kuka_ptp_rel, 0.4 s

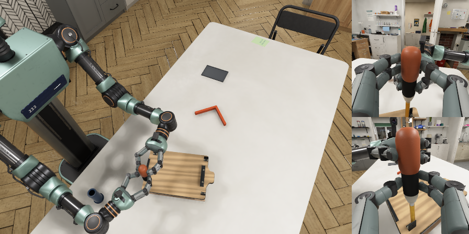R joints 36 5 58 92 -82 3, 645 -51 205, 19 98 -3, 98 -19 2, 22, tips 0 -20 144, 12 19 146, -12 20 146. L joints 38 -5 61 86 -79 8, 644 -38 252, 15 -99 3, -99 -15 -1, 28, tips 0 23 145, 12 -22 146, -12 -22 146. Torso joints 671. Base. Camera 949 -234 1088, -32 46 -83, 86 51 -5

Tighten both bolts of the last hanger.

R: PTP_REL {A1 0.07, A2 -0.07, A3 -0.26, A4 -0.04, A5 0.03, A6 -0.17}
R: GRIP(7.3)
L: PTP_REL {A1 0.18, A2 0.02, A3 -0.46, A4 0.07, A5 0.02, A6 -0.26}
L: GRIP(13.2)
